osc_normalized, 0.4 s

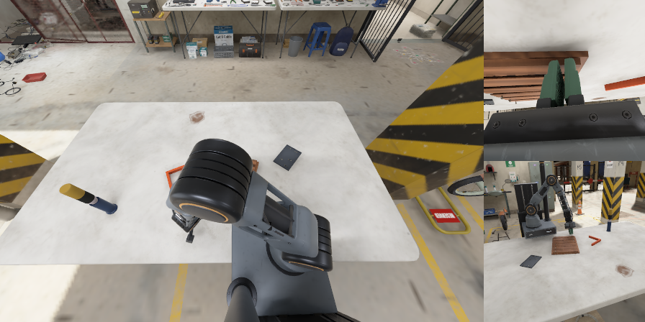R 231 328 43, 44 -2 -90, 3 100 0, 6. Base. Camera 10 164 733, 55 -2 -83, -3 -100 0

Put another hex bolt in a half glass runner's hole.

[0.000, 0.004, -0.018, 0.000, 0.000, 0.000, 1.00, 0.000, 0.000, 0.000]
